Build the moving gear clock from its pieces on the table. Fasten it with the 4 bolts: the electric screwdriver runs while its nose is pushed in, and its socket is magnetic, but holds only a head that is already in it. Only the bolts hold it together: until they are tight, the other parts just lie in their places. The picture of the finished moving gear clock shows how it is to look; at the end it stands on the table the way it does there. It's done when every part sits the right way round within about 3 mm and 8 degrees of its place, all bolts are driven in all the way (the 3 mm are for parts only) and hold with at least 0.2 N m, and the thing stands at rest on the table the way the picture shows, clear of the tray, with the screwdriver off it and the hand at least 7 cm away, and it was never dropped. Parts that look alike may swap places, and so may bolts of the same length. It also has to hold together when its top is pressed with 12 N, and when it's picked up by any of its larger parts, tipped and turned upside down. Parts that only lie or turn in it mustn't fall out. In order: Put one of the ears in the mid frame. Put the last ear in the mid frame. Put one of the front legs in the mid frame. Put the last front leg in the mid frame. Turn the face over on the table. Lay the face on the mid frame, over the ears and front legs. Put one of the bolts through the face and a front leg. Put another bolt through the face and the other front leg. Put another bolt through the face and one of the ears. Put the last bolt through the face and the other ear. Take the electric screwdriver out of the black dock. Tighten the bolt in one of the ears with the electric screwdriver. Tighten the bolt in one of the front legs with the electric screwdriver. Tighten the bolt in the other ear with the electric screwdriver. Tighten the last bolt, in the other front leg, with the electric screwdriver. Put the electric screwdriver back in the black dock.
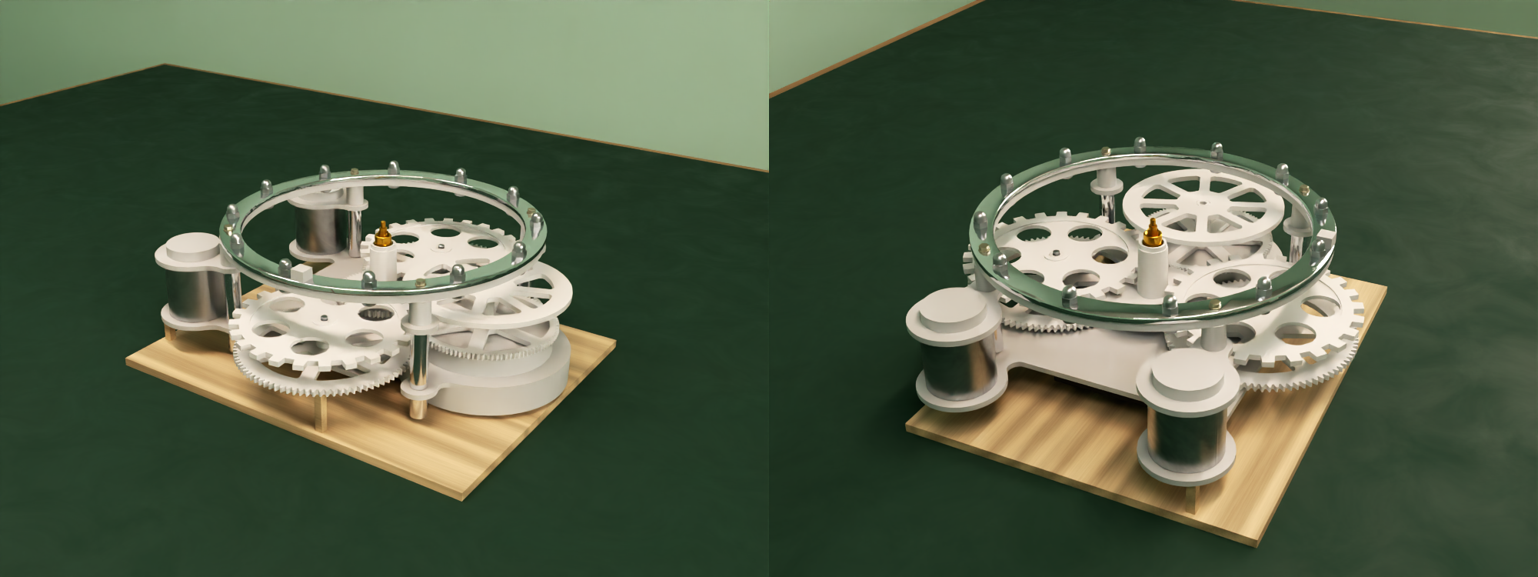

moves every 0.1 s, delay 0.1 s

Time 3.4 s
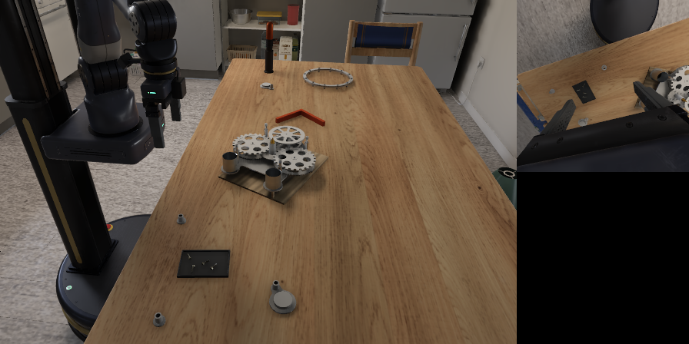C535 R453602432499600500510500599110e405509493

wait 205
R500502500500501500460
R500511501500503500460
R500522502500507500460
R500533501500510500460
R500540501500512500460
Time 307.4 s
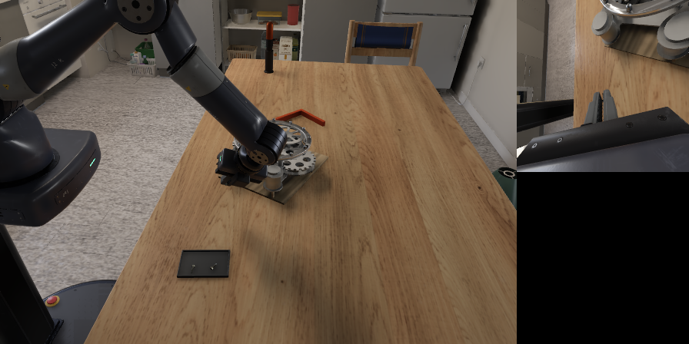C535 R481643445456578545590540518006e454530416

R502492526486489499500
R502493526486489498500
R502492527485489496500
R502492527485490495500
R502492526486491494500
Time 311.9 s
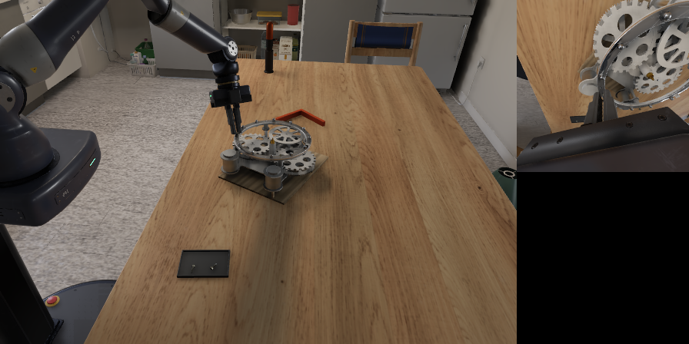C535 R485637494517591461591501541006e430527473

R498503499
R499503499
R499503499
R499502499
hold
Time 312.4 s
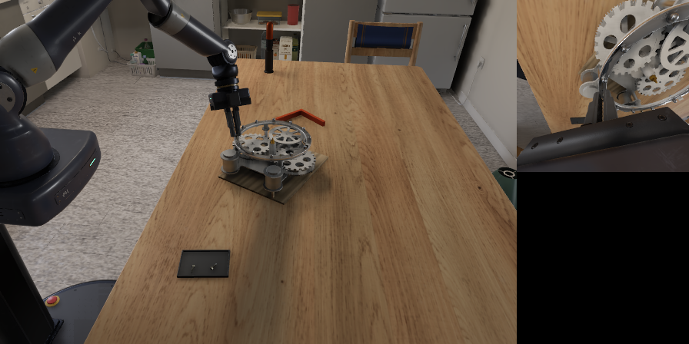C535 R485639494517591461591501541006e430528473

R499500499
R499501499
hold
R499500499
R499501500
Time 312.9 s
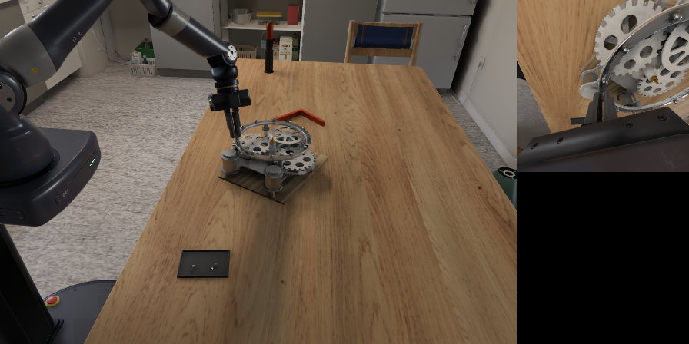C535 R485640494517591461591501541006e430528473

hold
R500501499
R500501499
R499501499
R499501499
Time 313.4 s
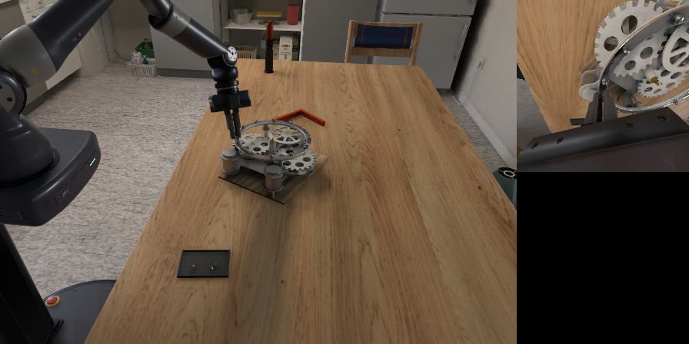C535 R485640494517591461591501541006e431529474

R499502499
R499502499
hold
hold
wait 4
R499499499500500500515
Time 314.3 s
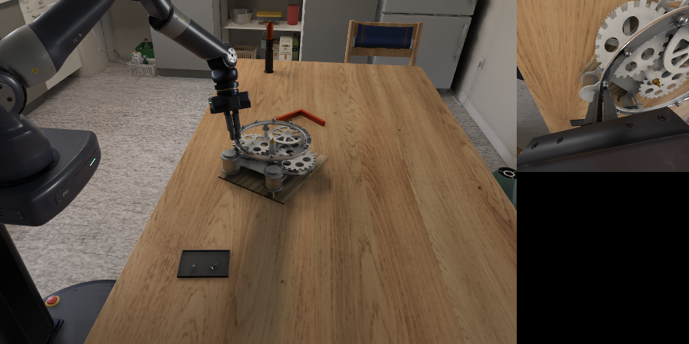C535 R485642494517591461591501541006e431530474

R499499499500500500506
hold
hold
hold
hold
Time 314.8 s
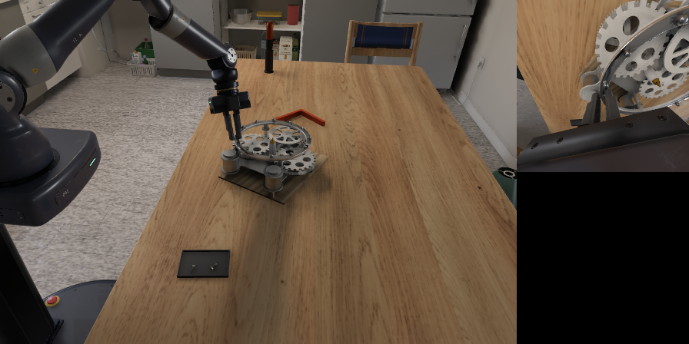C535 R485641494517591461591501541012e431530474

hold
hold
hold
hold
hold
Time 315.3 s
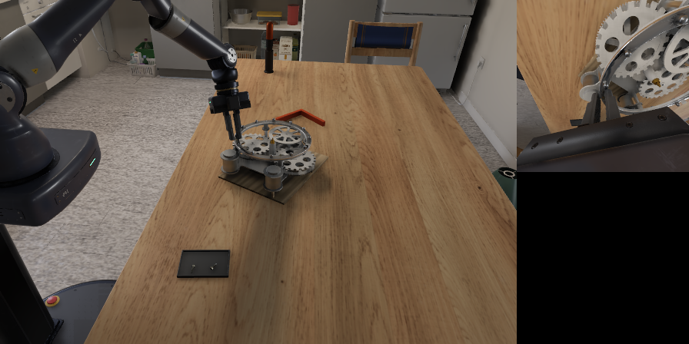C535 R485641494517591461591501541012e431530474

hold
hold
hold
hold
hold
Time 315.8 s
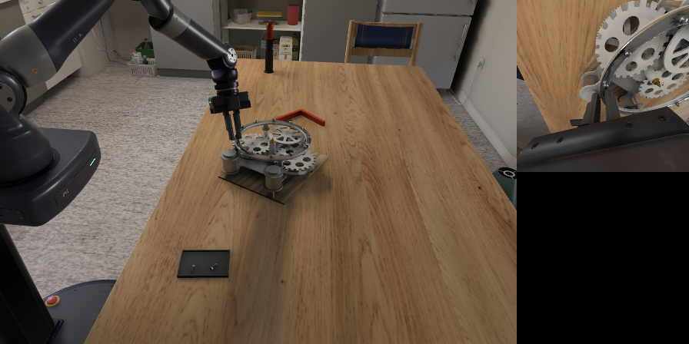C535 R485641494517591461591501541012e431530474

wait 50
R499498500
R499490499
R499482497500499501503
R497482492498495503500
R495486486495491505500
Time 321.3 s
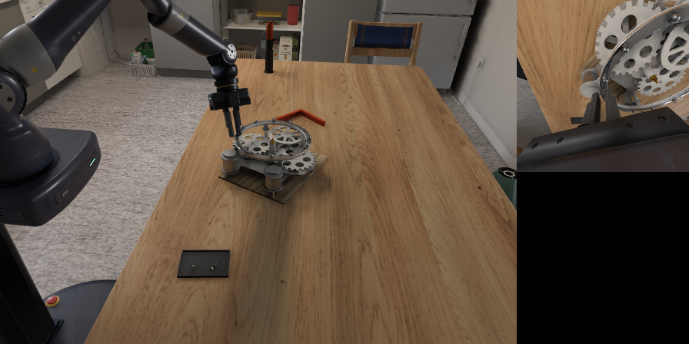C535 R484638494516591461591501541013e430527473

R494491480493488507496
R494495478493486508500
R493497477492485509500
R493497478492486510500
R493497477493486510500
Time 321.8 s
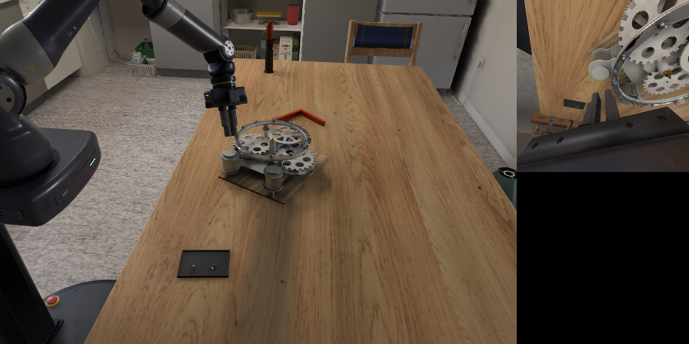C535 R482633484514587454578519560011e429522470

R494498477493486511500
R494499477493486511500
R495501477493486510500
R494501477494487511500
R494502478494487511500
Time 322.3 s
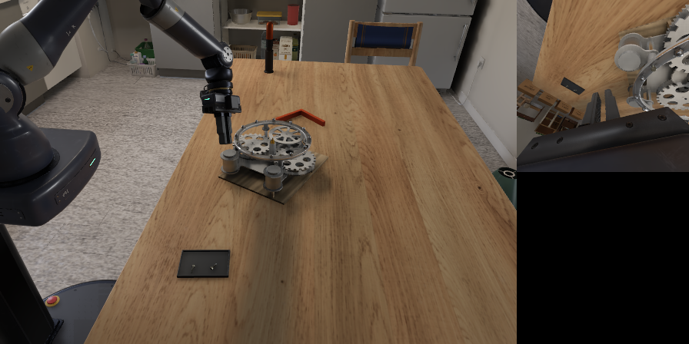C535 R479633472511583445553542574011e430521467

R494503478494487511500
R493505477494487512500
R494506478494488512500
R495507478494488512500
R495507478495488512500
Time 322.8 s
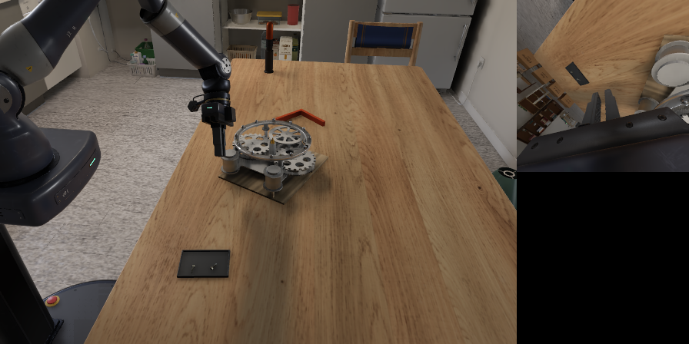C535 R476636460507578438523559577011e433521465

R495506478495488513500
R495506479495488513500
R495507478495488513500
R494506478496488513500
R494506478496489514500
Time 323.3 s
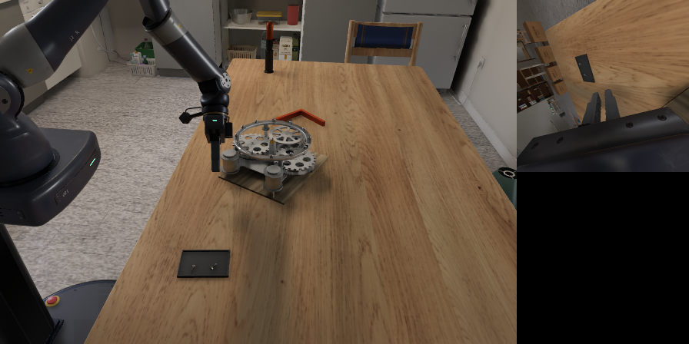C535 R474640448504573432490568572011e436524463

R495506479496489514500
R495506480496489514500
R495506480496489514500
R495506478497489515500
R495506478497489515500
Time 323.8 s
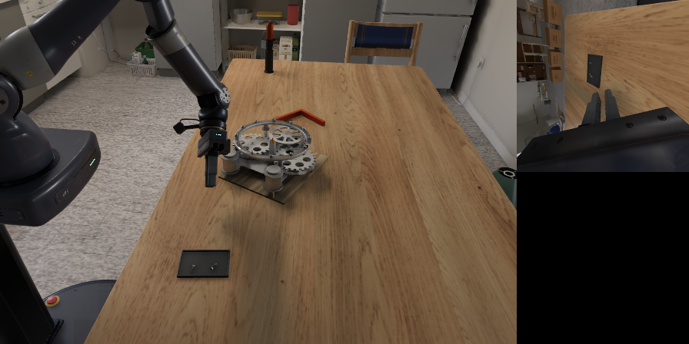C535 R472643437500567426457566561011e440528460

R496507479497489515500
R497507479497490515500
R497506479497490515500
R496506478498490516500
R496506479498490516500
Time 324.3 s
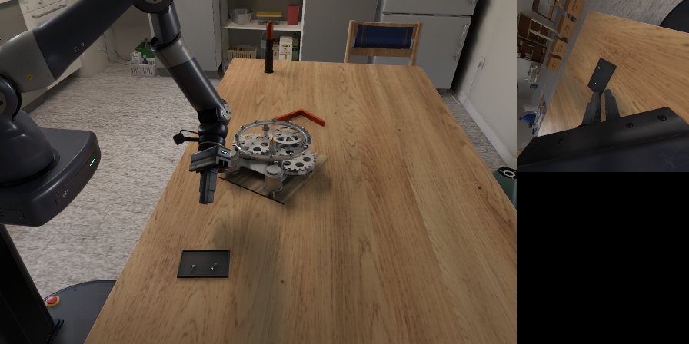C535 R470647425496562422428552546011e445532456

R496506479498490515500
R496506480498490516500
R496507480499491516500
R496508479499491516500
R496507480499491516500
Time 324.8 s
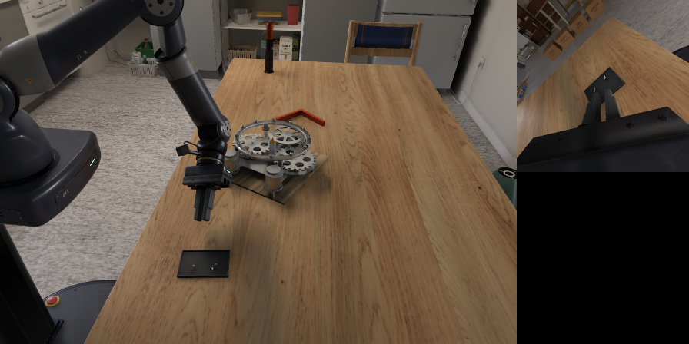C535 R469651414492557418408528529011e450537452

R496507481499491516500
R497510483499493513500
R497515486500494511500
R498517492500496507500
R499518497
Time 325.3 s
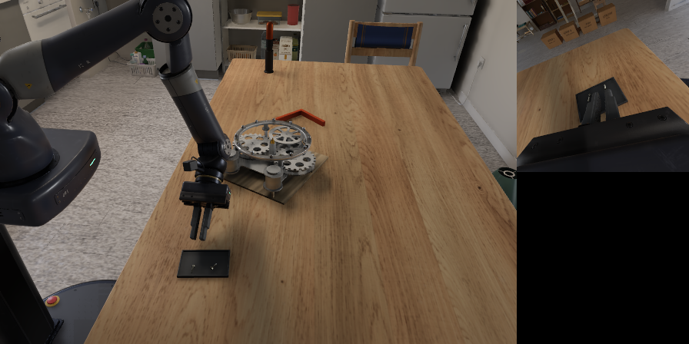C535 R467657405489553416401502514011e454544447

R499512499
R499504499
hold
hold
hold
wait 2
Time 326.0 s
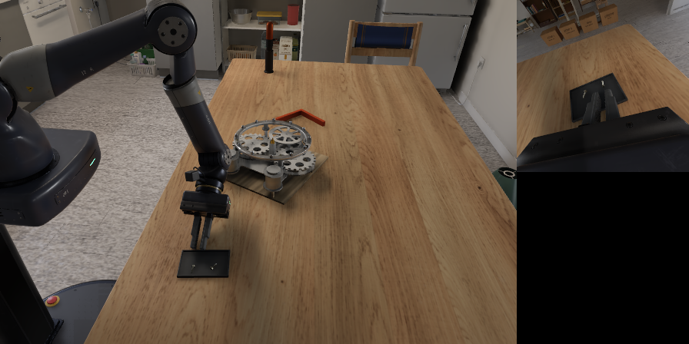C535 R467662404489552416401500513011e456549447

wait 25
R499500498
R497500491500499500500
R495501484500498500500
R494501481500498500500
R494501482
R497503487500499500500
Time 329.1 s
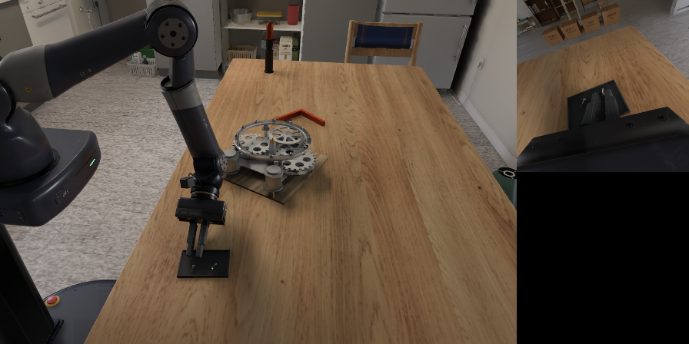C535 R466663397490552415401499511011e457549444

R498505492
hold
hold
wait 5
R499500499
R499501498
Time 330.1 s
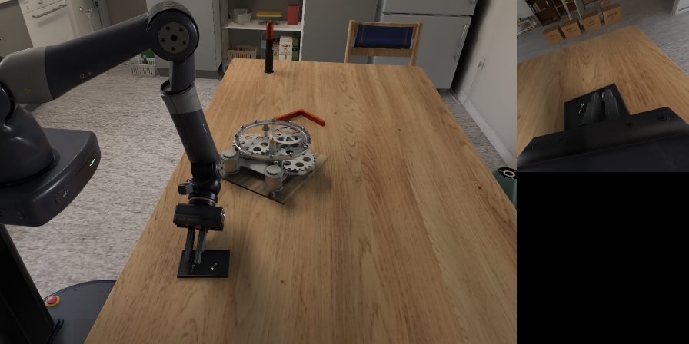C535 R465664395491552415401499510011e458550441

R499501498
R500501498
R500502498
R499502498
R499501498
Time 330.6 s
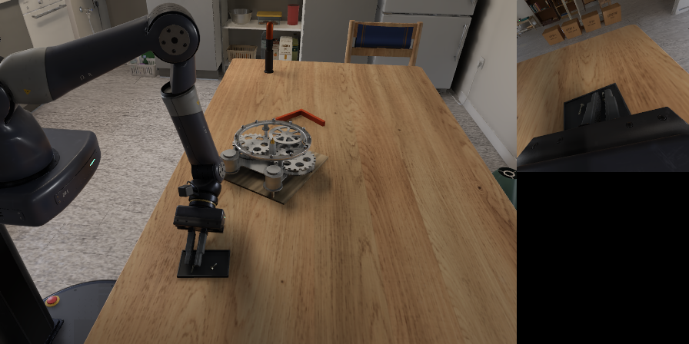C535 R465665394491552415401499510011e459551441

R499501498
R499501498
R499501498
R499499500
hold
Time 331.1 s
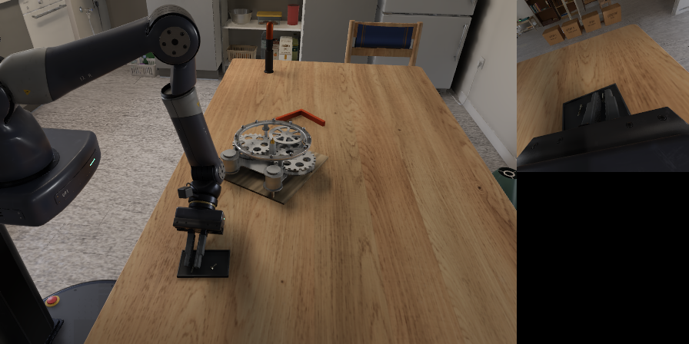C535 R465666393491552415401499510011e459552440

hold
R499500499
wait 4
R500500500501500500489
hold
R499500499
hold
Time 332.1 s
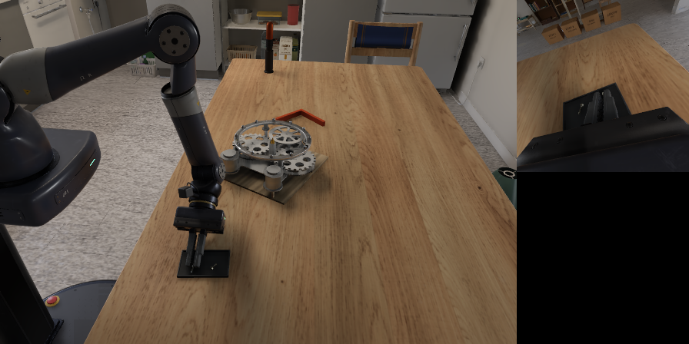C535 R465666394491553416401499510006e459551440

hold
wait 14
R500494500500500499500
R500483500
R502475505501501499500
R505473513502502497500
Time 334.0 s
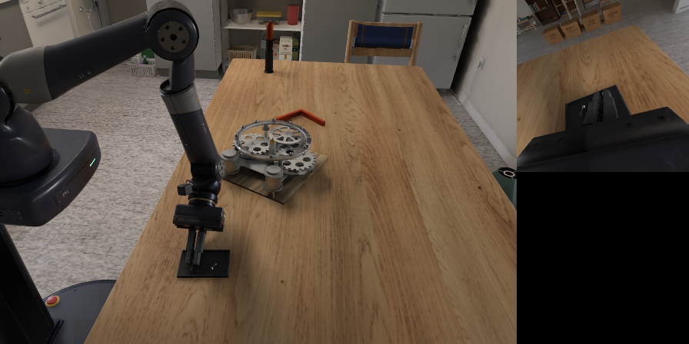C535 R465663394491553416401500510006e458548440

R508476524504503494500
R512482536507505491500
R514484543509506489500
R513484546510507489500
R513485545510507489500
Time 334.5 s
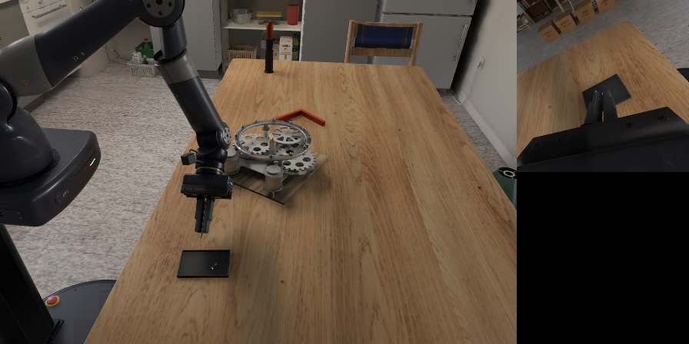C535 R471651409493562422402511518006e451534446

R514486545510506489500
R514486546511506489500
R514486545512506490500
R514485545513505490500
R515485546513505490500
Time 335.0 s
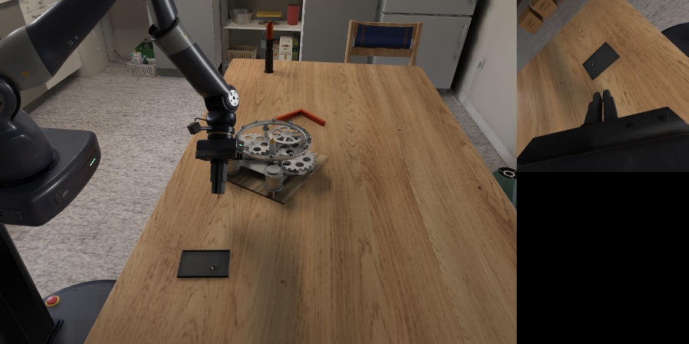C535 R478643435499577437409525533006e442524453

R515485546513505491500
R515485546513505492500
R514486545514505492500
R514487543514505492500
R514487544515505492500
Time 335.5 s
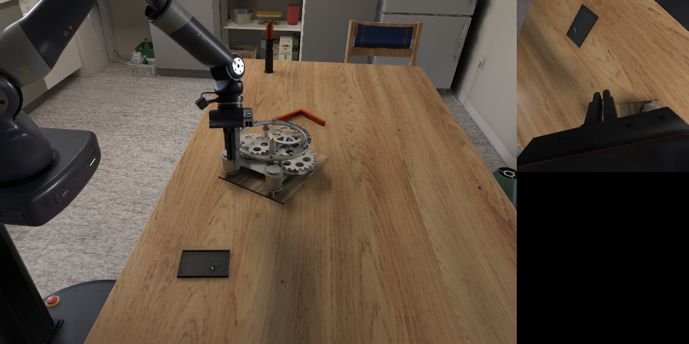C535 R486636461507590457417530548006e435518457

R514487544515504492500
R514489544515504493500
R515490546516504493500
R514492544516504494500
R514493545516504494500
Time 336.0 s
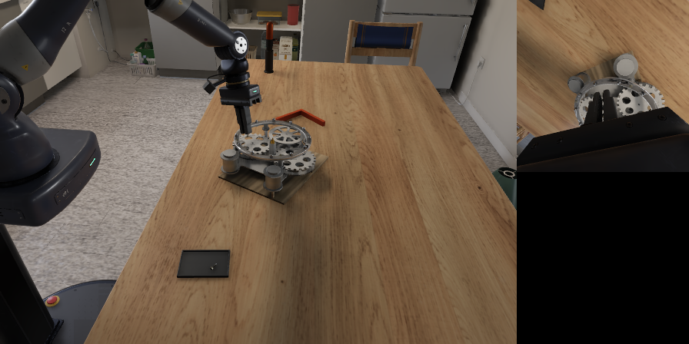C535 R494630486517597483426525563006e432516459

R514496543516503495500
R513500542516503495500
R513502543516504495500
R513502543516505495500
R512505539514504495500
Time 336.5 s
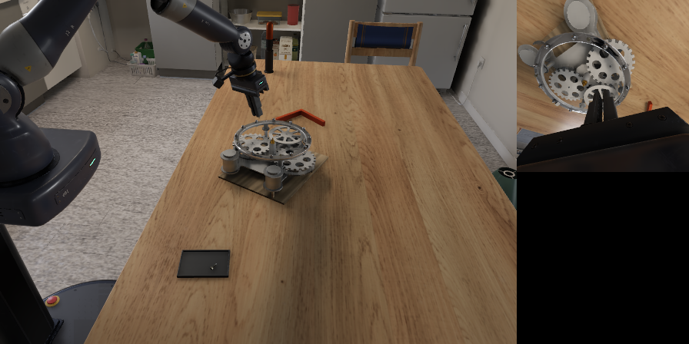C535 R501629511526596510433511573006e433520463

R510510531512503496500
R506515520508502498500
R502518508504501499500
R500515502
hold
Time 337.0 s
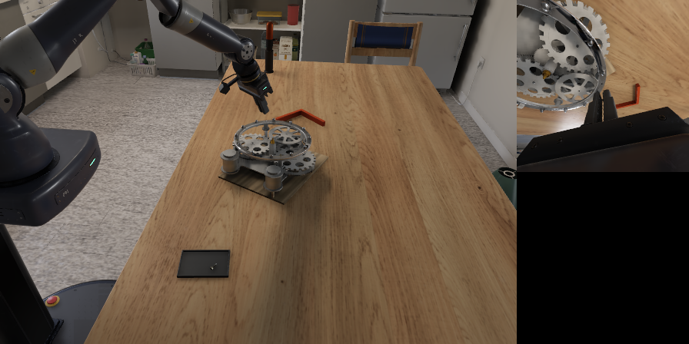C535 R506635525532591525437500578006e435529468

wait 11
R499499499
hold
hold
hold
hold
hold
hold
hold
hold
hold
hold
R499501499
R499502499
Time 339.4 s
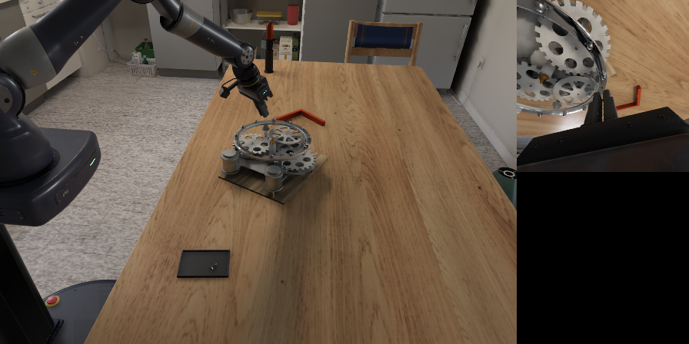C535 R506637525532591526437500578006e436530468

R499503499
R499504500
R499503500
R499501499
R499500499
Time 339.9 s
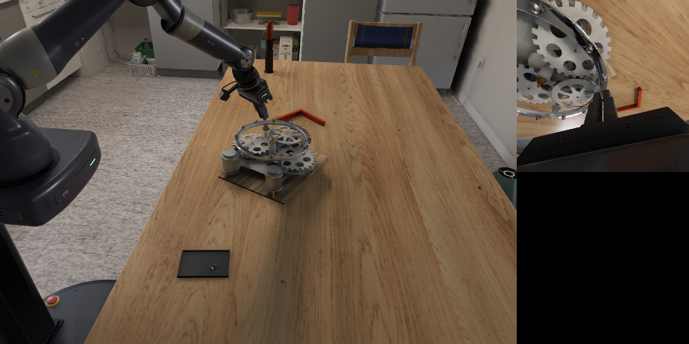C535 R506639526532591526437500578006e436531469

hold
R499500500
R499501500
hold
R500500499
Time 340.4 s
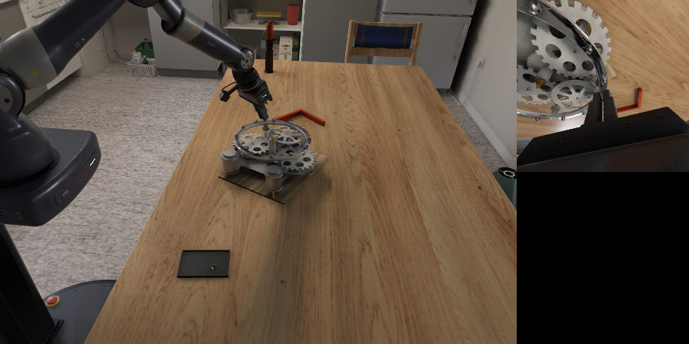C535 R506640526532591526437500578006e436532469

hold
R499500499
R499501499
R499502499
R499504499
R499499499500500500500
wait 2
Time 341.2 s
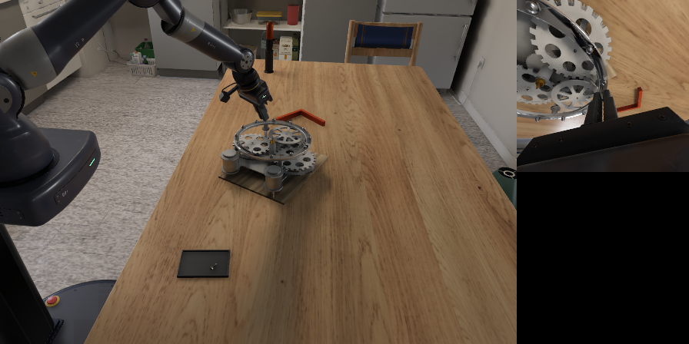C535 R506640526532591526437500578006e436532469

hold
hold
hold
hold
hold
hold
R499500499
R499501499
R499502499
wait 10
R498502499
hold
R498501498
hold
R498501499
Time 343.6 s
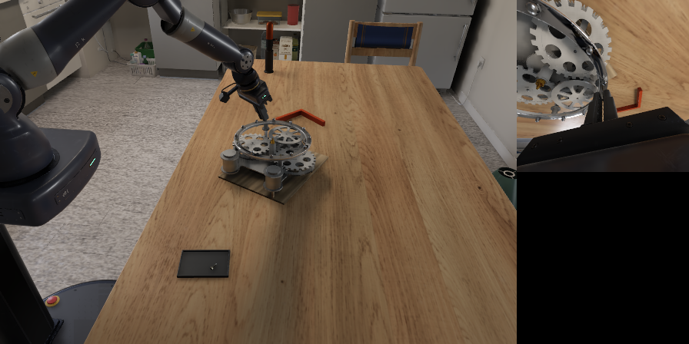C535 R506640525532591526437500578006e436532469

hold
hold
R499499499
hold
hold
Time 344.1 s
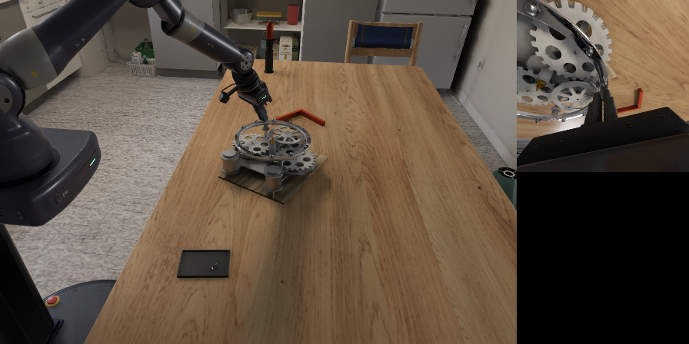C535 R506641525532591526437500578006e436532469

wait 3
R499500499
R499501499
R499502500
R499502500
R500500499
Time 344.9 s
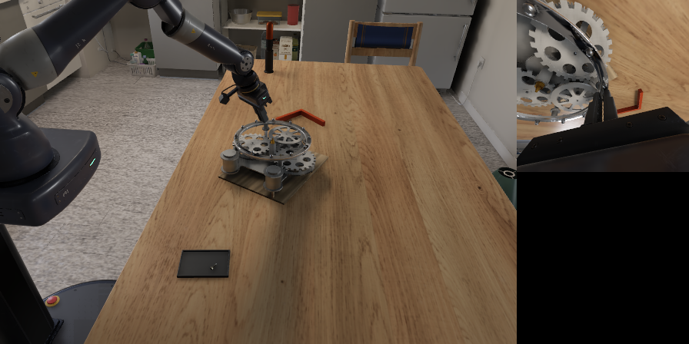C535 R506642525532591526437500578006e437533469

hold
hold
hold
hold
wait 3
R500499499500500500514
